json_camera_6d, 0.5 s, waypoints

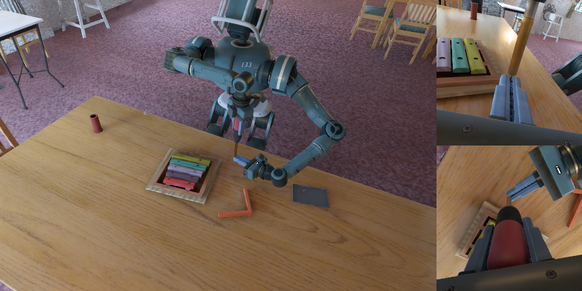R 78 -66 1120, -4 74 67, 48 61 -63, 35. L 81 56 1225, -76 -34 56, 65 -50 58, 2. Base. Camera 1718, 3 -74 -67
{"right": {"position": [0.078, -0.066, 1.120], "rotation": [0.874, -0.299, 0.383, 0.484, 0.606, -0.631], "gripper": 0.035}, "left": {"position": [0.081, 0.056, 1.225], "rotation": [-0.087, -0.799, -0.595, 0.647, -0.499, 0.576], "gripper": 0.002}, "base": [0.000, 0.000, 0.000]}

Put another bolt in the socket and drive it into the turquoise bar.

{"right": {"position": [0.077, -0.068, 1.120], "rotation": [0.901, -0.266, 0.344, 0.432, 0.625, -0.650], "gripper": 0.000}, "left": {"position": [0.081, 0.056, 1.224], "rotation": [-0.087, -0.800, -0.594, 0.647, -0.499, 0.577], "gripper": 0.000}, "base": [0.000, 0.000, 0.000]}
